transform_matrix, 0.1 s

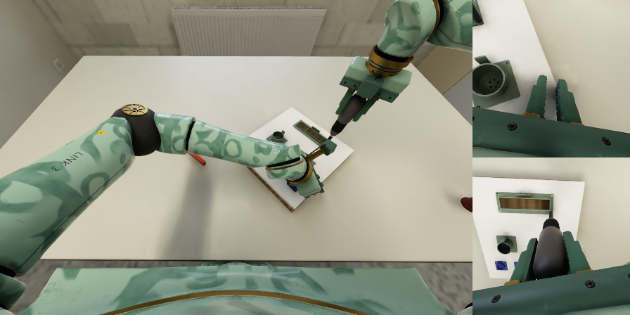R 509 -295 193, 0 -1 -100, -57 -82 1, 34. L 378 -237 48, 11 -67 -74, -99 -16 0, 15. Base. Head 0 58. Camera 170 1 512, 53 0 -85, 0 -100 0
right matrix: 0.820 -0.573 0.000 0.509 -0.573 -0.820 -0.007 -0.295 0.004 0.006 -1.000 0.193; gripper: 0.034
left matrix: 0.114 -0.988 0.108 0.378 -0.728 -0.157 -0.668 -0.237 0.676 -0.002 -0.736 0.048; gripper: 0.015
base: 0.000 0.000 0.000
head: 0.000 1.013

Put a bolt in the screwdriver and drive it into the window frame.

right matrix: 0.819 -0.574 -0.003 0.510 -0.574 -0.819 0.002 -0.296 -0.004 0.000 -1.000 0.188; gripper: 0.000
left matrix: 0.117 -0.987 0.106 0.379 -0.735 -0.158 -0.660 -0.237 0.668 0.000 -0.744 0.042
